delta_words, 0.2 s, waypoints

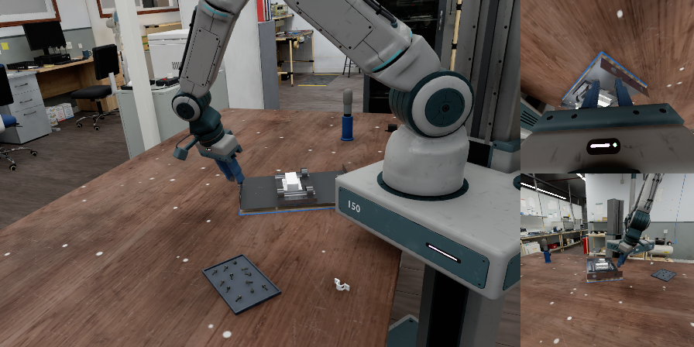R -94 393 898, 31 92 23, -71 6 71, 30. Base. Camera 497, -3 40 92, 100 7 0

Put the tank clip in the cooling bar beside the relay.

R right 11 down 1 away 27 tipaway 3 cw 8 tipright 3 close 9 B500500500
